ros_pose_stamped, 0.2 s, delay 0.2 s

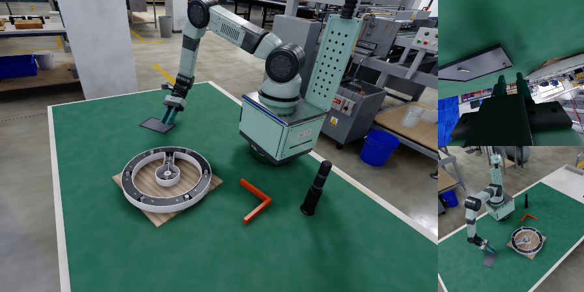R 338 -361 49, 63 41 -66, -45 88 12, 25. Camera 659 572 616, -45 -67 -58, -85 52 6
pose: {position: {x: 0.3377, y: -0.3615, z: 0.0490}, orientation: {x: -0.190, y: 0.890, z: 0.148, w: 0.388}}
gripper: {position: 0.0250}

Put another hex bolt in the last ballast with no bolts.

pose: {position: {x: 0.3369, y: -0.3738, z: 0.0447}, orientation: {x: -0.185, y: 0.882, z: 0.151, w: 0.407}}
